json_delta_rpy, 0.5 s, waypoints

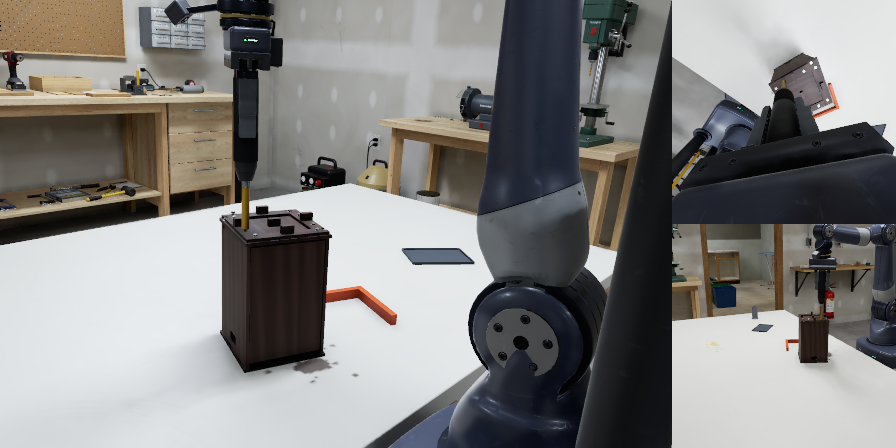R 460 55 345, 0 -1 -100, 85 -53 1, 33. Base. Camera -120 509 436, 64 -71 -29, -73 -68 6

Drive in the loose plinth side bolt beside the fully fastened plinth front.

{"arm": {"position": {"x": -0.3, "y": -0.5, "z": -14.1}, "rotation": {"roll": 0.2, "pitch": 0.1, "yaw": 0.0}, "grip": 0.00}, "base": {"forward": 0.1, "left": 0.2, "turn_left": 0.0}}
